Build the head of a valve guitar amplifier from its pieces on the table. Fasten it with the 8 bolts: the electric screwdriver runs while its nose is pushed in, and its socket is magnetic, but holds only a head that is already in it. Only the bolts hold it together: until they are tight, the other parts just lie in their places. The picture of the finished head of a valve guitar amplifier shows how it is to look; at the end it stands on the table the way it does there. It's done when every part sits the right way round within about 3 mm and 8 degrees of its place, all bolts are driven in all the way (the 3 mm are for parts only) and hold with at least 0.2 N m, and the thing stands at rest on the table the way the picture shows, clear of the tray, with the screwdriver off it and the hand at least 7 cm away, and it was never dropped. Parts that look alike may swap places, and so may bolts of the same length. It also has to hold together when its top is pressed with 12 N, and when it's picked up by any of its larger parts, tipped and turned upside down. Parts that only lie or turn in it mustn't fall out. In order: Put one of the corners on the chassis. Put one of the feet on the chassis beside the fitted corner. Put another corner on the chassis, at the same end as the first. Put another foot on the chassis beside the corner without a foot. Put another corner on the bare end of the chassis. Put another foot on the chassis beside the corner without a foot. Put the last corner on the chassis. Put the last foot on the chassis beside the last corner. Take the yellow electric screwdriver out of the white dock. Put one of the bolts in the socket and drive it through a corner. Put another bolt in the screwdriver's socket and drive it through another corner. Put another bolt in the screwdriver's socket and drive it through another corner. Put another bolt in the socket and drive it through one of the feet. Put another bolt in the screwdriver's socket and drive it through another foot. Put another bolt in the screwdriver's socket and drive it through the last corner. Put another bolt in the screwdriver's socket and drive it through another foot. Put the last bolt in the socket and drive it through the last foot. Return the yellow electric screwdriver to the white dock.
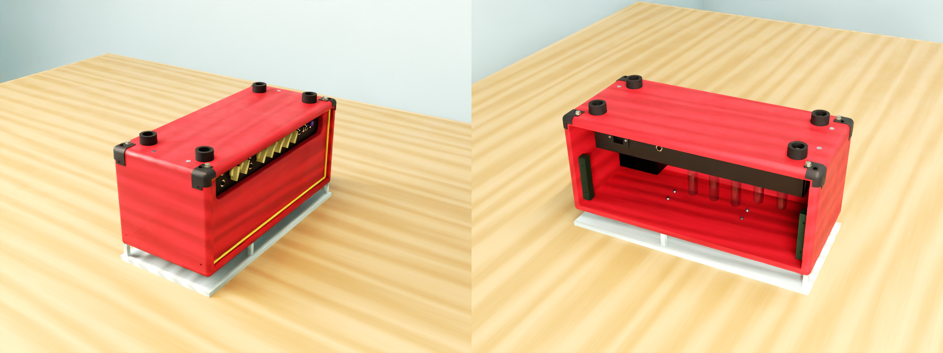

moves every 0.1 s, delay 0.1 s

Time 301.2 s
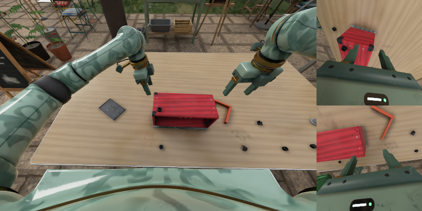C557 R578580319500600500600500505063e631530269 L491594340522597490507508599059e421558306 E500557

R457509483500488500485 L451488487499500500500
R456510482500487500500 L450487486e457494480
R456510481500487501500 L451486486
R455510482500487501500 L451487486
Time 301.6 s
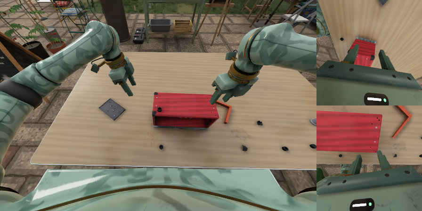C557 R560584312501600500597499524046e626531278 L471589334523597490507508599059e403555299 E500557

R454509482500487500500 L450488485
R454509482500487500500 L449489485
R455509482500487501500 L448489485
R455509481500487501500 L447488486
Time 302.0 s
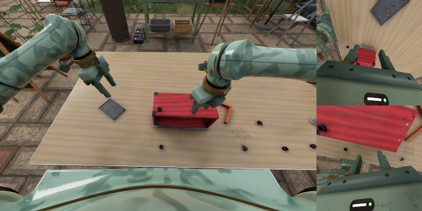C557 R540589305501600501591499542046e614533292 L449584329523597490507508599059e387550288 E500557

R455508481500487500500 L448488487
R460507484500489500500e460509522 L453488488500500501500e478490470
R467507487500491501500 L461489490
R476506491500493501500 L473491493
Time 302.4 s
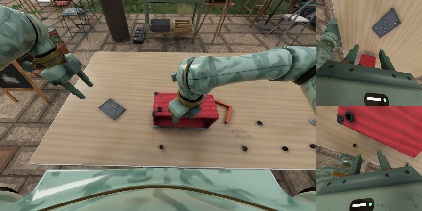C557 R523592298501600501582499557046e596535304 L428579324522597491507508599059e375545274 E500557

R484504494500495501500 L482495495
R492502496 L491498498
L497499499
hold
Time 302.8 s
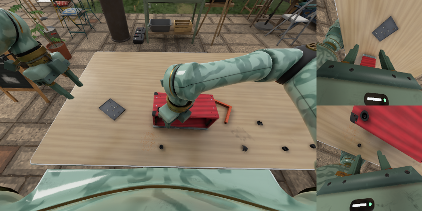C557 R516594296500600501578499562046e588537307 L422577322522597490507508599059e371543268 E500557

hold
hold
B498502500
B493508500
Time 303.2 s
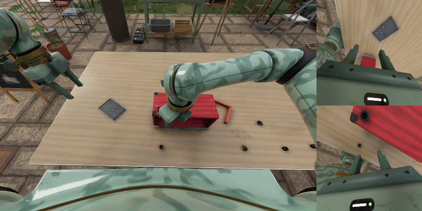C557 R516594296500600501579500562046e588538307 L421577322522597490507509599059e371543269 E500557

B485515500
B479521500
B478523501
B481520501
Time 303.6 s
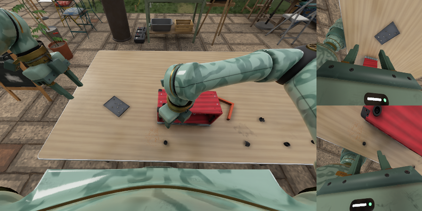C557 R516594296500600501579500562046e590538308 L422577322522597490507509599059e373543270 E500557

B487514500
hold
R502500501
hold
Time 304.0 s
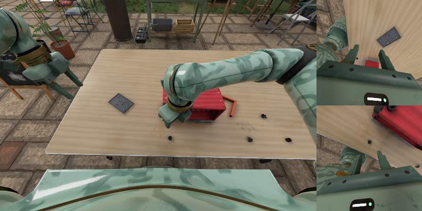C557 R516594296500600501579499562046e588538307 L422577322522597490507508599059e371543269 E500557

hold
hold
hold
hold
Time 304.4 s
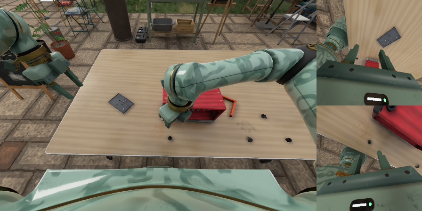C557 R516594296500600501579500562046e588538307 L422577322522597490507508599059e371543269 E500557

hold
hold
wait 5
R500502499
R500507499
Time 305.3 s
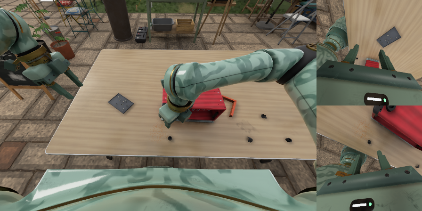C557 R516594296500600501579500562046e588538307 L422577322522597490507509599059e371543269 E500557

R500516499
R500524500500501501500
R499533501
R499539502500501501500
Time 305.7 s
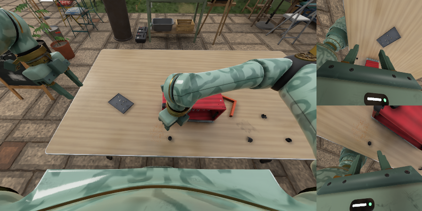C557 R516602296499600501579500561046e588543306 L422577322522597490507509599059e371543269 E500557

R499542500e502538490
R500543499500500500500
R500541498
R501536498501499500500
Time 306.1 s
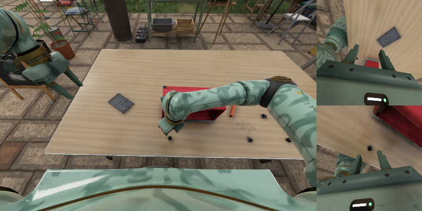C557 R516620296499600500579501561046e589557302 L422577322522597490507509599059e371542268 E500557

R502528498
R502519499
R502511499500499500500
R501504500
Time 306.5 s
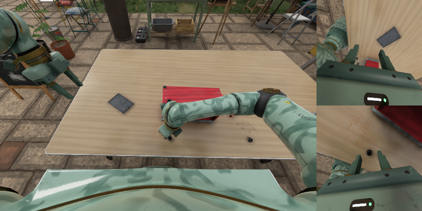C557 R517631295500600500579500562046e589566299 L421577322522597490507508599059e371542269 E500557

hold
hold
hold
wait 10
R500501499500500500492
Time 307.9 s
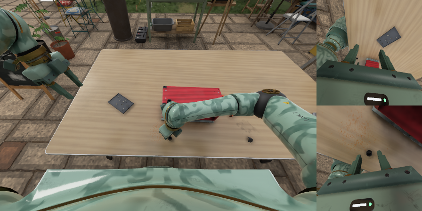C557 R517632295500600500578500562046e589567298 L422577322522597490507509599059e371542269 E500557

R501504498
R501508496500500500494
R501513494
R501516493
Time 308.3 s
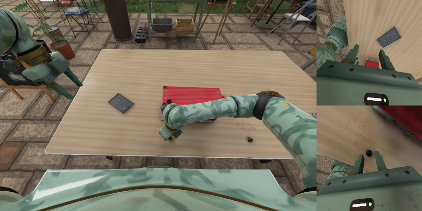C557 R517635294500600500578500562032e589568297 L422577322522597490507509599059e371542269 E500557

R501515494
R501512497
R501508499
R500505500
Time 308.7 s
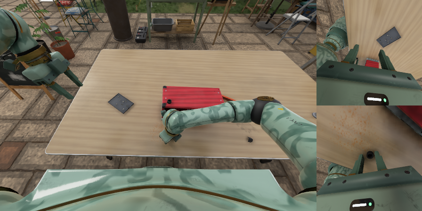C557 R517641292500600500578500562032e589572295 L422577322522597490507509599059e371542269 E500557

R500502500
hold
R501500499500501500491
hold
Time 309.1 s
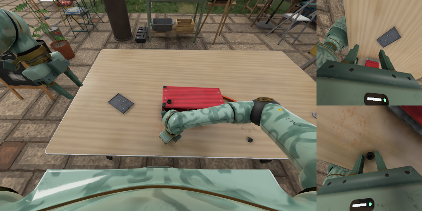C557 R517642293500600500578500562032e589573295 L422577322522597490507509599059e371542269 E500557

R500500500
R500499500500499500494
hold
hold
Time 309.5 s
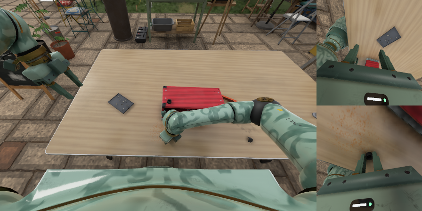C557 R517642293500600500578500562020e589573295 L422577322522597490507509599059e371542269 E500557

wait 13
R500499500
R500495500
R500489499500501500500
R500480500501502499500
R500471501501503499500
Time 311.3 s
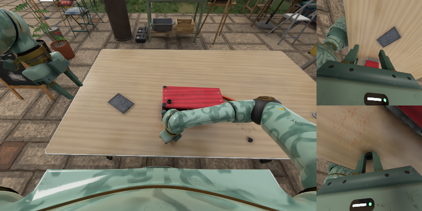C557 R517639293500600500579500562020e589571295 L422577322522597490507509599059e371542269 E500557

R500461504500505499500
R501454508500507498500
R501451513501510498500e496463516
R500451517501513497500
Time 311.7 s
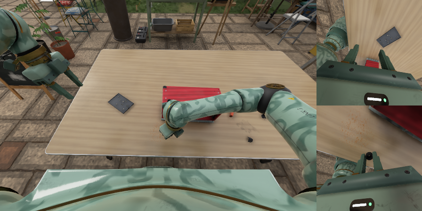C557 R518624294501600502583498556020e589561301 L422577322522597490507509599059e371543269 E500557

R501453522501515497500
R501456527501517497500
R500460533502520498500e497465506
R500465538502522499500
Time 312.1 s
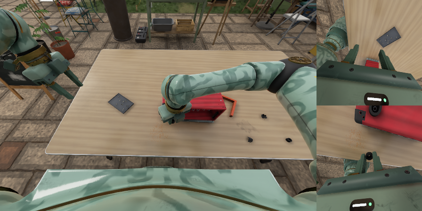C557 R518604304505600503593494537020e588543306 L422577322522597490507509599059e371542269 E500557

R501470541502524499500
R501475544502526500500
R500483548502527501500
R499491549501528502500
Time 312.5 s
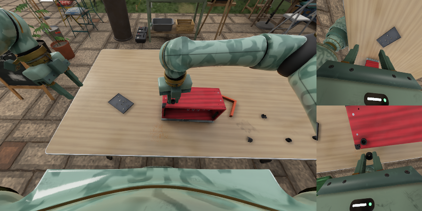C557 R518591321508600503600492502020e586531308 L422577322522597490507508599059e371543269 E500557

R498502546501528503500e489505503
R499510541501526504500
R500516532501522504500
R500516523501516503500
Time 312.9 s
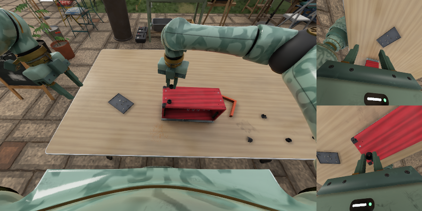C557 R518590341505600500592496462020e581531309 L422578322522597490507508599059e371543269 E500557

R499512512501509502500
R499508504501504501500
hold
R500501500
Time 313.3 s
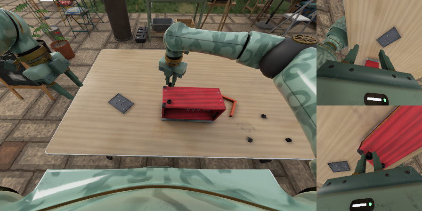C557 R518595348501600500585499447020e579535310 L422578322522597490507509599059e371543268 E500557

hold
hold
hold
hold
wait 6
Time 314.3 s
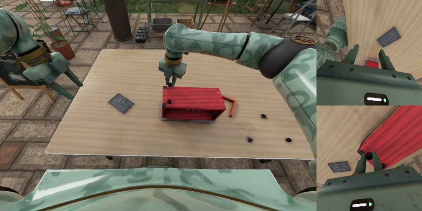C557 R518596348501600500585499447020e579535310 L422578322522597490507509599059e371543269 E500557

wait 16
R500501499
R499503499500500501500
R499505499
R499506499
R499505499
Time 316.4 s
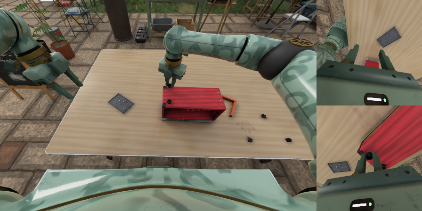C557 R517598348501600500585500447020e579536310 L422578322522597490507509599059e371543269 E500557

R499504499
R500504499
R499505499
R499505499
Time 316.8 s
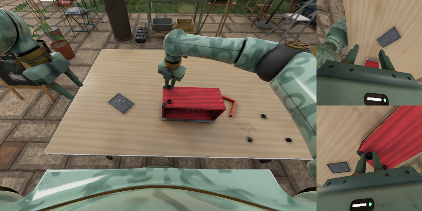C557 R517600348500600500585500447020e579537310 L422578322522597490507509599059e371543269 E500557

R499505499
R500504500
R501504500
R501503500500500501500
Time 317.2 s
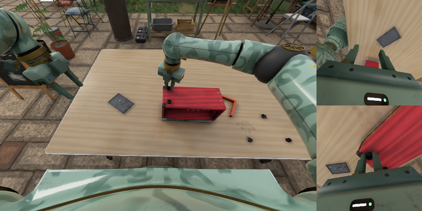C557 R517602348500600500585500447020e578539310 L422578322522597490507509599059e371543269 E500557

R500502499
R500502499
R500502499
R500502499
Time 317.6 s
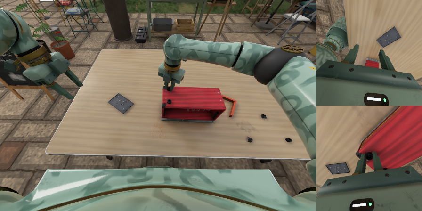C557 R517603348500600500585500447020e579540309 L422578322522597490507509599059e371543269 E500557

R500499500
hold
hold
R500500499
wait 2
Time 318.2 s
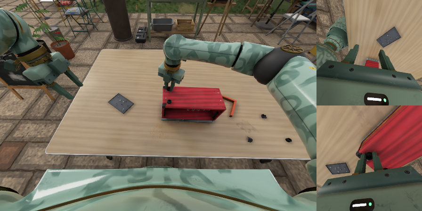C557 R517603348500600500585500447020e579540309 L422578322522597490507509599059e371543269 E500557

hold
hold
R501499499
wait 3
R501499500500500499505
hold
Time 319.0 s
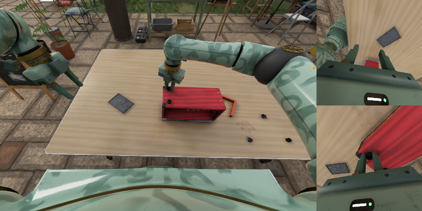C557 R517603348500600500585500447020e579540309 L422578322522597490507509599059e371543269 E500557

R500500499500500500510
hold
hold
R500497500
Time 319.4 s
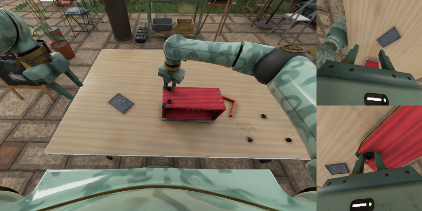C557 R517603347500600500585500447030e579540309 L422578322522597490507509599059e371543269 E500557

R500493500500500500520
R500487500
R500482500500500500506
R500481499
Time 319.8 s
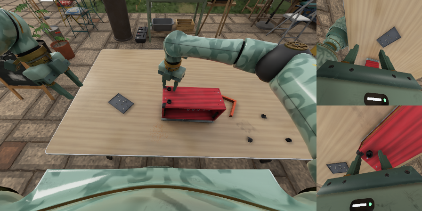C557 R517599348500600500585500447056e579538309 L422578322522597490507509599059e371543269 E500557

R500483499
R500489499
hold
hold
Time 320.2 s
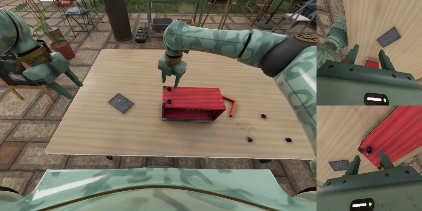C557 R517594347500600500585500447056e579534310 L422578322522597490507509599059e371543269 E500557

hold
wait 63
R501500499500500500497
R506500498
R512500496501499500496
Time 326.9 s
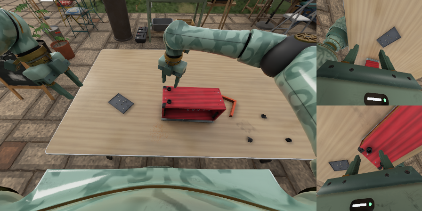C557 R517594347500600500585500447053e579534310 L422578322522597490507509599059e371543269 E500557

R521500492502498499500
R531500488502497499497
R539499486503496498500
R544499484504495498497
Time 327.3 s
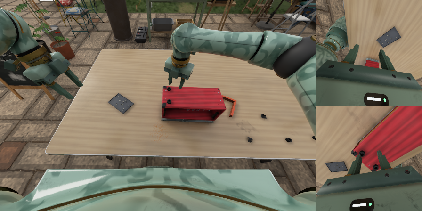C557 R526594344501600502586500449046e589533307 L422578322522597490507509599059e371543268 E500557

R547500482504495498500
R549500481503495498500
R550499481503496498500
R549499481503496497500
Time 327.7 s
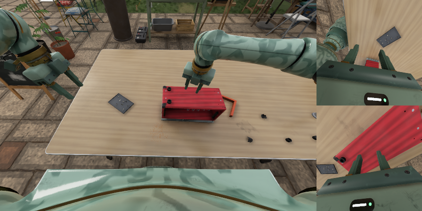C557 R545594337503600509590501456043e607533297 L422578322522597490507509599059e371543269 E500557

R550499482503495497500
R551500482504495498503
R551501482504495498500
R551501481503495497496
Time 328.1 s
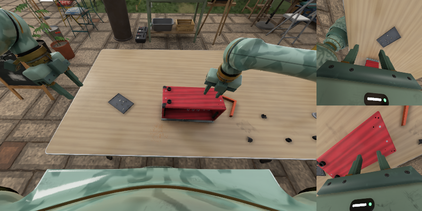C557 R567594329505599515592501462046e624534280 L422578322522597490507509599059e371543268 E500557

R551502482503496497500
R550502482504496498500
R545501483504496498500
R539500485503497498500
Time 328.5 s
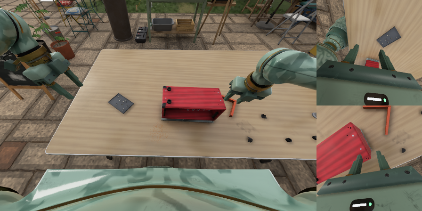C557 R588594321507598521595500468042e636534258 L422578322522597490507509599059e371543268 E500557

R528500490502498498500
R518500494501498499500
R509500498
R503500499
